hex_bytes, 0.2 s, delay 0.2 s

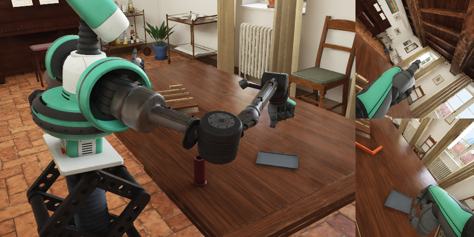R 308 523 1057, 1 100 0, 50 -1 86, 2, tips 18 35 106, 18 59 108, 7 44 75, -10 40 66, -21 39 60. L -160 432 1647, 91 -25 33, 37 11 -92, 0, tips 69 -94 79, 21 -34 76, 5 -28 64, -11 -26 60, -26 -30 66. Base. Camera 706, -2 41 91, 100 4 0

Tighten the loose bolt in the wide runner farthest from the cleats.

800800800800800800FB68008008008008008008008008008008008008008008007FC7F3809800800800FFF800800800800800800800800800800800800800800800800800800
